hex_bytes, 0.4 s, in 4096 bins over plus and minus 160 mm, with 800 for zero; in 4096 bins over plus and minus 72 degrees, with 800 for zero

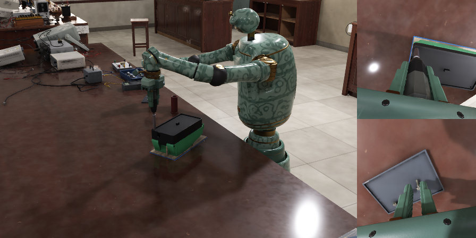R -188 797 2399, 0 100 0, -39 0 -92, 14. L -116 595 1667, 0 100 0, 58 0 81, 29. Base. Camera 843, 0 37 93, 100 1 0

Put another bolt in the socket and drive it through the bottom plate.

800800800800800800DEE80080082F800800800D39800800800
